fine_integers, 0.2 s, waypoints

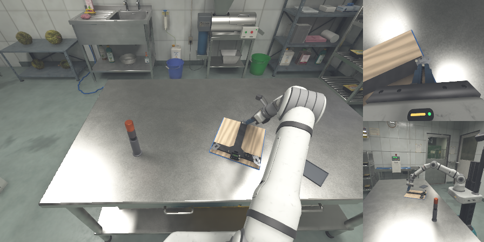R 741 -231 37, 35 39 -85, 72 -70 -2, 6. Base. Head 0 43. Camera 6 151 731, 73 1 -69, 1 -100 0
74066,-23130,3704,-25946,-10889,-7252,615,0,0,0,81,7555

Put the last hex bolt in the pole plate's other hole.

74091,-23195,3445,-25948,-10888,-7242,369,-11,0,0,86,7555
